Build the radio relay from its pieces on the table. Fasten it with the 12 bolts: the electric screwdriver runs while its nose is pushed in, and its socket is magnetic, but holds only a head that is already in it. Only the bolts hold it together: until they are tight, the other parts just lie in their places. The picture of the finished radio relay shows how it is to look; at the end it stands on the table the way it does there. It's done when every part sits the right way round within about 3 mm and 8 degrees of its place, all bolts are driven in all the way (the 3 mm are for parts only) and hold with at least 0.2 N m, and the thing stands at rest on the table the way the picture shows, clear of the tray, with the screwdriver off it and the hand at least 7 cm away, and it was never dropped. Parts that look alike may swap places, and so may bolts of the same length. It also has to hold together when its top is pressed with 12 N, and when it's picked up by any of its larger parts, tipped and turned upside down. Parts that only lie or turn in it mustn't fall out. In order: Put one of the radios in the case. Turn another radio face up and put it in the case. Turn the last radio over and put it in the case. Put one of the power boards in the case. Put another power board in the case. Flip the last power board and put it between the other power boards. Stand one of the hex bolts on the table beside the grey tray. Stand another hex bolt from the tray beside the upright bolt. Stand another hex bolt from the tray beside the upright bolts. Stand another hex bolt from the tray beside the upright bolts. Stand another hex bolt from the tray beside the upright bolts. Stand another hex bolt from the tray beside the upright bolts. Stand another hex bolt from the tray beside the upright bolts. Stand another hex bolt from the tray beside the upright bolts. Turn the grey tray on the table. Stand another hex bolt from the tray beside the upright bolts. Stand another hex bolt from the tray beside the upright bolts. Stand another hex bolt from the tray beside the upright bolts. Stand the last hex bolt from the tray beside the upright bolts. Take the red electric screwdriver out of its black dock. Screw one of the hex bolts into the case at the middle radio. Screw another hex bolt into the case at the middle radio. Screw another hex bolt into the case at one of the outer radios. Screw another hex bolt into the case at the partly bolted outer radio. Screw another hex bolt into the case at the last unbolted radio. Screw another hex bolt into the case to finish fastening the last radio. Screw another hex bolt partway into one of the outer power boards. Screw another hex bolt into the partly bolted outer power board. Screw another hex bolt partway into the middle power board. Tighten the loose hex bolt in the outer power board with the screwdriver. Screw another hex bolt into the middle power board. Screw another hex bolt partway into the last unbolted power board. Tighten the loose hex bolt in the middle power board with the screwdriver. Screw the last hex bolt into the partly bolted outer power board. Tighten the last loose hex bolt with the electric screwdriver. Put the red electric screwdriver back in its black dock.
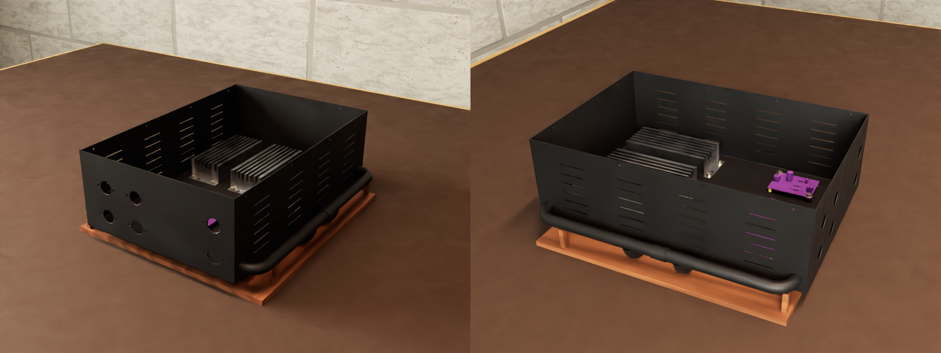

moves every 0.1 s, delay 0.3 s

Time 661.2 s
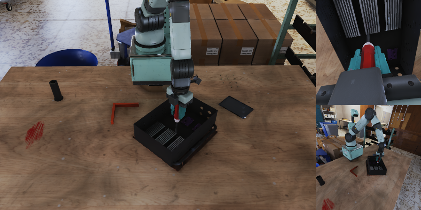C543 R524689435499600500426500568027e516564483

hold
R500504500
hold
hold
hold
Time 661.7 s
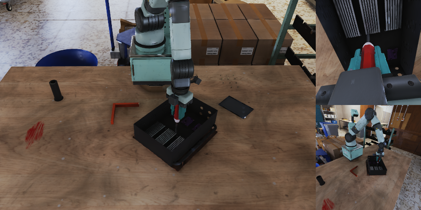C543 R524689435499600500426500568027e516564483

hold
hold
hold
R500503500
hold
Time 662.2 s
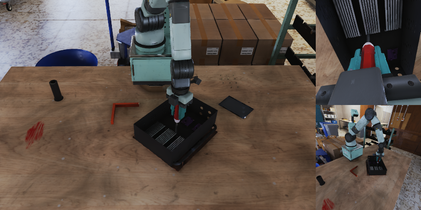C543 R524689435499600500426499568027e516565483

hold
R500503500
hold
hold
R500503500
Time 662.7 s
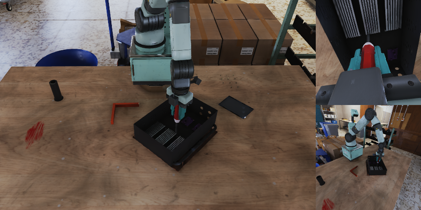C543 R524689435499600500426499568027e516565483

hold
hold
R500503500
hold
hold
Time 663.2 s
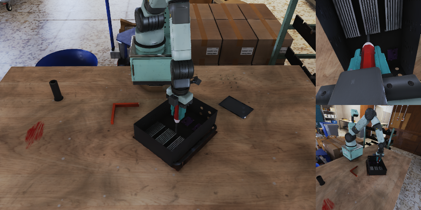C543 R524690435499600500426499568027e516565482

R500503500
hold
hold
R500503500
hold
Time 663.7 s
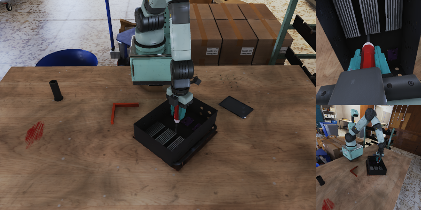C543 R524690435499600500426499567027e516565482

hold
hold
hold
Re506502500
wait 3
R500501500
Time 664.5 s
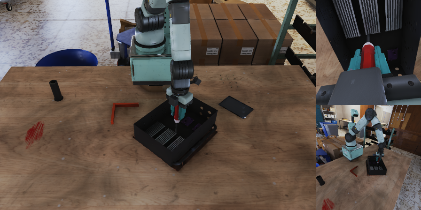C543 R524690435500600500427500568027e516565482

R500499501
R500497500
R500496500
R500494500
R500493500
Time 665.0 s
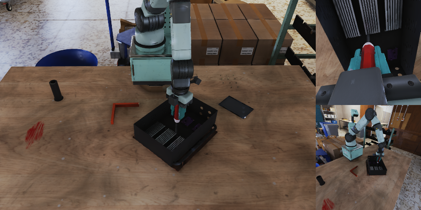C543 R524689435499600500427500568027e517565483

R500495500
hold
hold
hold
hold
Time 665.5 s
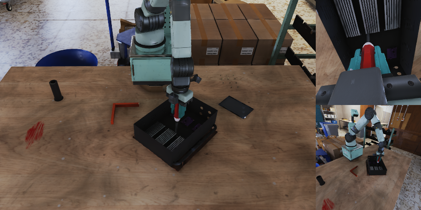C543 R524687435499600500426500568027e517564484

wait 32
R500491500
R500480500
R500468499
R500463500
R502461501500499500500
R505465503500498500500
R511470506500496500500
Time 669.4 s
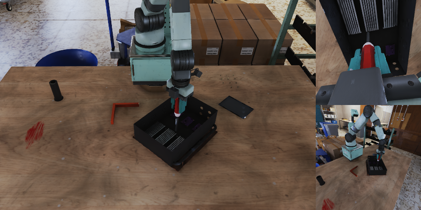C543 R524678435499600500427500568027e516560488

R517475509500494500500
R522480513500492500500
R525485516500491500500
R531490519500489500500
R536493522500487500500
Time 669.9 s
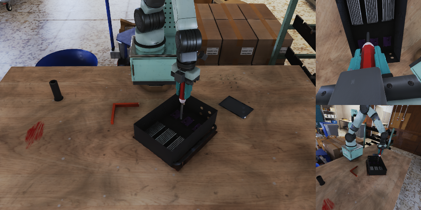C543 R529663438499600499422500563027e514553499

R542493525500485500500
R545493526500483500500
R546494528500483499500
R544495531501483499500
R543496537501483500500
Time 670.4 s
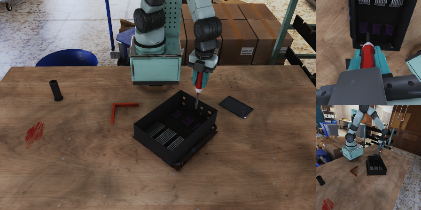C543 R547658449499600499410500544027e516550506

R539496540500483500500
R536498543500483500500
R534499544500482500500
R532500545500482500500
R530500545500483500500
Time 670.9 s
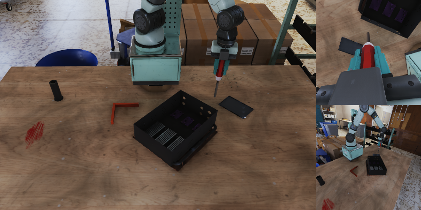C543 R568656467500600499401500515027e521549513

R529503548501483500500
R526506548501483500500
R523512550500482499500
R519517548500483499500
R514523547500484500500
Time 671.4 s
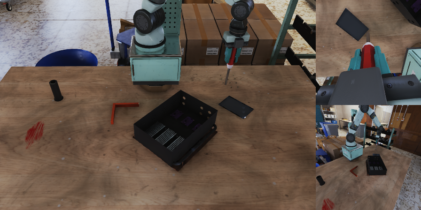C543 R584657490500600500401500484027e526549519

R510527547500485500500
R508529547500485500500
R508528546501485500500e522511505
R508526544501486500500
R507524540500488500500
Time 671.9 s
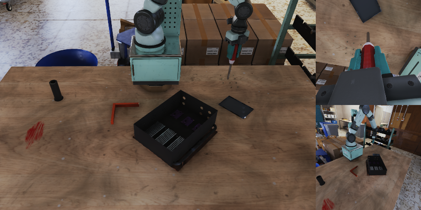C543 R592668515500600499410500456027e534551524

R506522533500489500500
R505521526500491500500
R504520520500494500500
R503518513500496500500
R503517506
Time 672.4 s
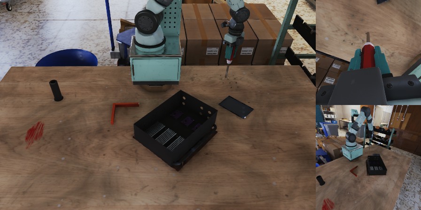C543 R596681535500600500423500437027e545557529

R502517503
R501513501
R500505500
hold
hold
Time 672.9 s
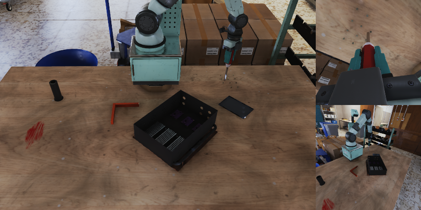C543 R597691540500600500426500433027e553563532

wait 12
R499499499
R497499497
R496499496
R495500496
R496500496
R497499497
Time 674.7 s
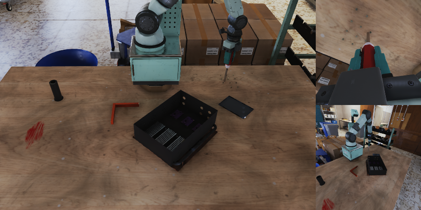C543 R597691539500600500426500433027e554564532

hold
hold
hold
hold
hold
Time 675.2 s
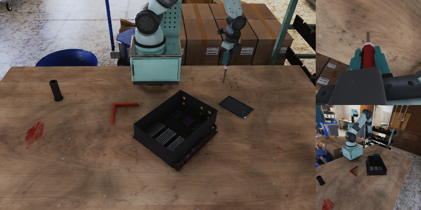C543 R595692538500600500426500433027e553563531

hold
hold
hold
R500499499501500499500
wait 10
R500500500
hold
R500501500
hold
hold
hold
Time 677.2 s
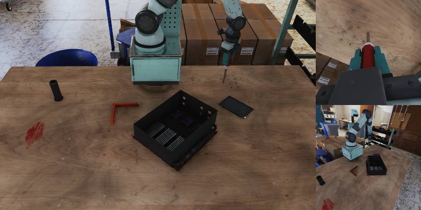C543 R595692537501600501426501433027e553563530

R500500500
hold
R500501500
hold
hold
R500500500
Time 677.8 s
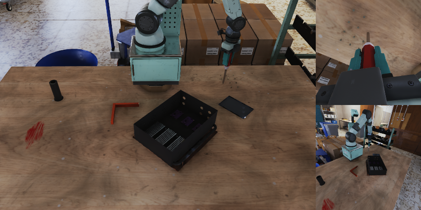C543 R595692537501600501426501433027e553563530

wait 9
Re501499511
hold
hold
R500499499
R500498500
